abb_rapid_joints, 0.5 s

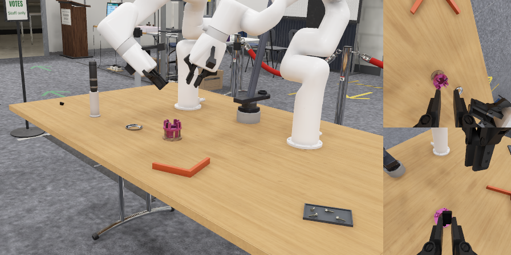R joints 65 24 -53 104 54 93 -135, 448 -30 214, -47 51 -72, 74 67 -1, 13. L joints 1 -33 30 149 33 39 -113, 401 107 242, 32 -28 -91, 79 -44 42, 20. Camera 1348 1201 510, -62 -73 -29, -76 65 2
T_ROB_R: MoveAbsJ [64.5,24.3,-53.0,103.6,54.0,93.3,-135.4], vmax, fine, tool0;
T_ROB_R: g_MoveTo 13.3;
T_ROB_L: MoveAbsJ [1.0,-33.0,29.8,149.4,33.2,39.0,-112.7], vmax, fine, tool0;
T_ROB_L: g_MoveTo 20.4;

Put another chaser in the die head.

T_ROB_R: MoveAbsJ [51.6,38.6,-44.2,84.4,64.6,109.9,-136.6], vmax, fine, tool0;
T_ROB_R: g_MoveTo 0.0;
T_ROB_L: MoveAbsJ [10.4,-26.2,22.4,146.0,43.3,30.9,-131.0], vmax, fine, tool0;
